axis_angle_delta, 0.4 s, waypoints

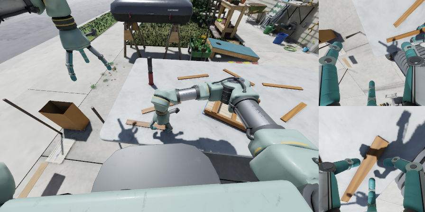R 408 -32 793, 0 -1 -100, -97 22 0, 59, tips 0 -38 140, 32 19 140, -32 19 140. L 553 282 1098, 0 0 -100, 0 -100 0, 142, tips 0 82 147, 71 -41 147, -71 -41 147. Base. Head -3 51. Camera 103 -4 1359, 63 -3 -77, -5 -100 0

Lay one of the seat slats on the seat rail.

right position: 1.7 7.9 -1.2; rotation: 0.34 -0.44 0.83 0.7; gripper: 6.0; thumb: 0.0 0.0 0.0; index: 0.0 0.0 0.0; middle: 0.0 0.0 0.0
left position: 0.0 0.1 0.0
base: 0.0 0.0 0.0
